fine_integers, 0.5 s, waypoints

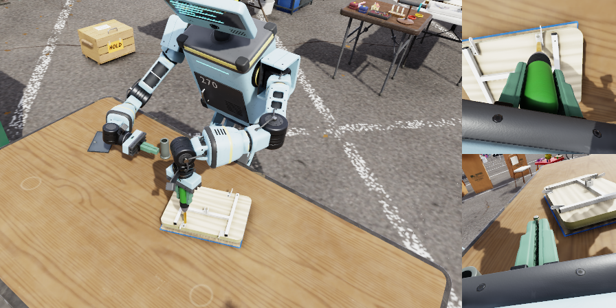R 463 -46 126, -27 96 -10, 96 27 0, 3. L 618 248 178, -1 0 -100, 2 -100 0, 33. Base. Camera 1232 803 1094, -64 -40 -65, -58 81 7
46315,-4644,12591,-10686,-14106,-9599,262,61820,24762,17844,-31378,-262,111,3285,0,0,0

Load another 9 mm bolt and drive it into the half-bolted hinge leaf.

46313,-4635,12593,-10693,-14114,-9593,584,61818,24647,17366,-31381,-243,83,2274,-3,11,0
